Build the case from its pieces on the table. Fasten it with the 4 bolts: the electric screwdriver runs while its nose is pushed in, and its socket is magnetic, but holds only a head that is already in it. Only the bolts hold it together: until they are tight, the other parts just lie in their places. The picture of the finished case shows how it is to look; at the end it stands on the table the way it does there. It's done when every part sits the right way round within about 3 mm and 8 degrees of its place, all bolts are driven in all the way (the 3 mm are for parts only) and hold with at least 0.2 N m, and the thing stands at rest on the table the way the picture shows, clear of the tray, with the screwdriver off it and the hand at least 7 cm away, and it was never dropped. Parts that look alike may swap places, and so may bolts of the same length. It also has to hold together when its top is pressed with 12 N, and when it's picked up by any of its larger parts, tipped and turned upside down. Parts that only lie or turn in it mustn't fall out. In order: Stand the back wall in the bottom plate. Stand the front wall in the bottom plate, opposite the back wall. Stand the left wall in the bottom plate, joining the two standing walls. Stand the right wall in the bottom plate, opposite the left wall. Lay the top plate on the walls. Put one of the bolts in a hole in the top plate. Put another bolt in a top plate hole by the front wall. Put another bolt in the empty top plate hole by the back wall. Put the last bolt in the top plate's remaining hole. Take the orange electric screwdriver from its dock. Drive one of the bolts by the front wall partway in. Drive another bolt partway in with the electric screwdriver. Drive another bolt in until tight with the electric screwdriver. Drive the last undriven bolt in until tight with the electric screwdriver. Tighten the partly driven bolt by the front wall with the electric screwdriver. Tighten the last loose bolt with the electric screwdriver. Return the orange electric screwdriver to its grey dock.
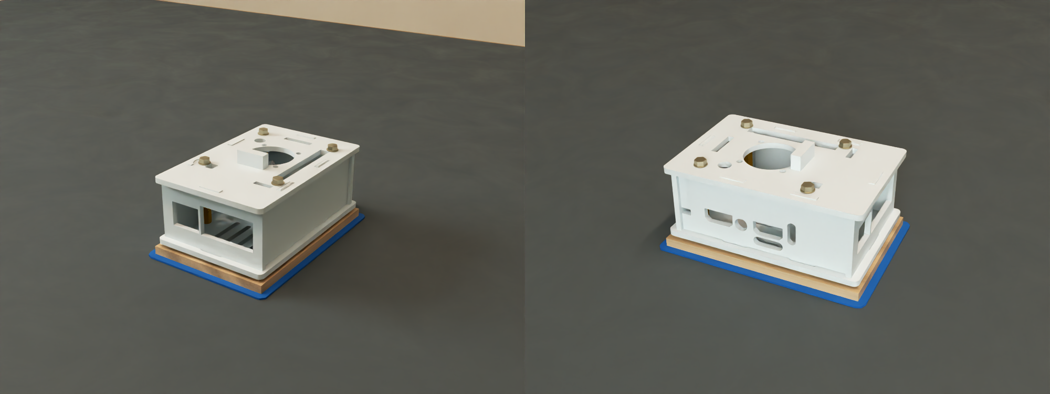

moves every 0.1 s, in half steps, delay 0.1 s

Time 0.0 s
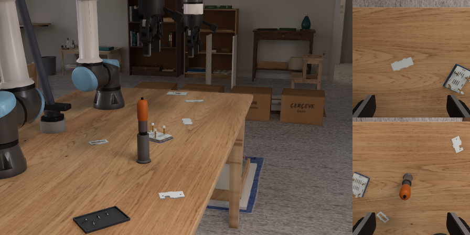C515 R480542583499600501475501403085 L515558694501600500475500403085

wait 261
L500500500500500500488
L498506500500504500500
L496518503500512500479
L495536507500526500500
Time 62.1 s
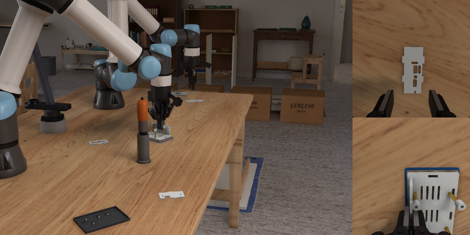C515 R484620658499600501436500423002 L516614799501600501515501401046

L476544491500502500500
L485536494
L492530499
L498524500
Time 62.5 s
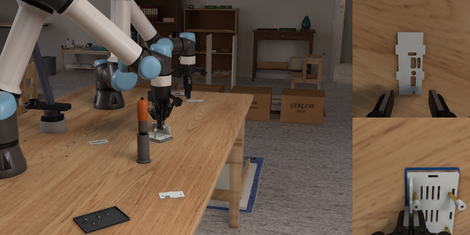C515 R484620658499600501436500423002 L511623798501600501513500401046

L500516500
L500510500
L500506502
hold
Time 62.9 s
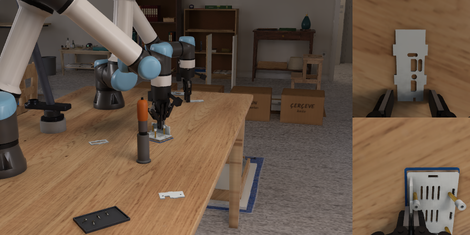C515 R484620658499600501436500423002 L511626798501600501514500401046

hold
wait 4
L500500500500502500496
hold
hold
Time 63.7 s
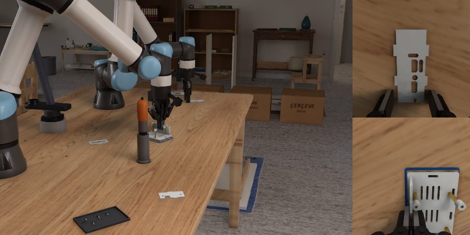C515 R484620658499600501436500423002 L511626798501600501513500401042

hold
L500500500500500500496
hold
L500502500500500500496
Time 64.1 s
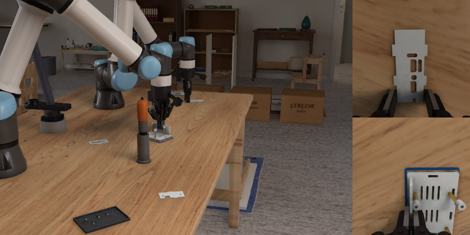C515 R484620658499600501436500423002 L511626798501600501513500401038

hold
L500502500502500500496
hold
L500502500500500500496
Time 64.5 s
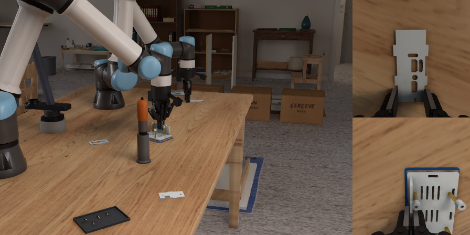C515 R484620658499600501436500423002 L511626798501600501513501401033

L500502500500500500490
hold
hold
hold
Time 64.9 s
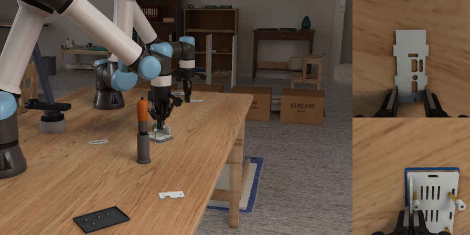C515 R484620658499600501436500423002 L511626798501600501513501401032

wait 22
R500506500500500500514
R500506500500500500505
hold
hold
R500498500
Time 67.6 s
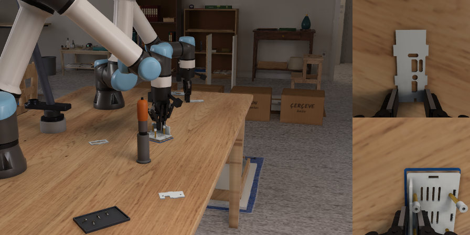C515 R484621658499600501436500423011 L511626798501600501513501401032

L500498502
L500490502
L501480496500502500500
L500472488498506498500
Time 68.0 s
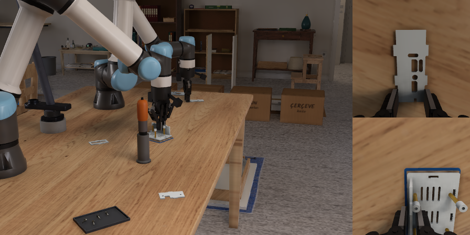C515 R484620658499600501436500423011 L511625798501600501513501401032

L496470470495514497500
L495468452493524495500
L494472430491536491500
L491476412488546488500
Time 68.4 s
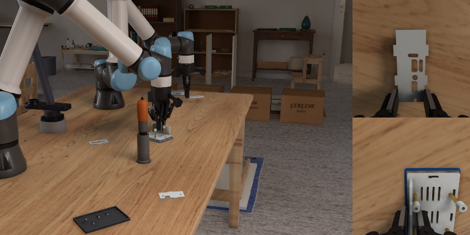C515 R484620658499600501436500423011 L511618790504600498499498400032

R500496500 L489480400488552486500
R500490500 L489482397487554484500
R500482500 L492482394487556482500
R500474500 L494482394489556479500
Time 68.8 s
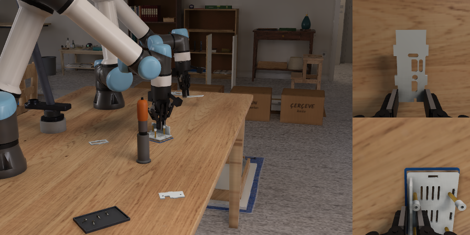C515 R484619658499600501436500423011 L509614771511599489465493407032

R500464500 L494480394491554479500
R502454500500500500503 L492480394491554477500
R503448495502494502500 L491480396492554475500
R506444489505486503505 L490480394492552473500
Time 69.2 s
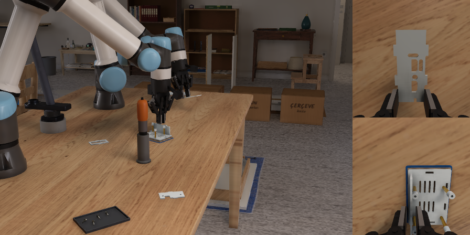C515 R484610658499600501436501423014 L507609745519595476426498433032

R513444482511474506500 L490482394494550471500
R519442475520460509500 L490484394496552470500
R523448466526446510500 L490484394495552468500
R528452459532438509500 L490482394497550468500
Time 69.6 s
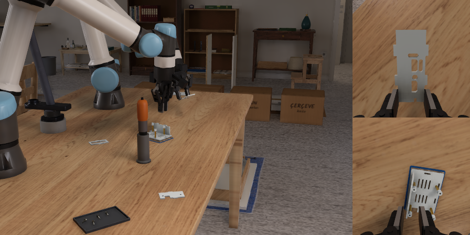C515 R487598653493599511456507410020 L505605722527590465407515466032

R532456455537434507500 L490482390499548466500
R532456455539434504500 L492480392499546464500
R534454455543434502500 L490482392498548462500
R532454457544436498500 L489484397500546462500
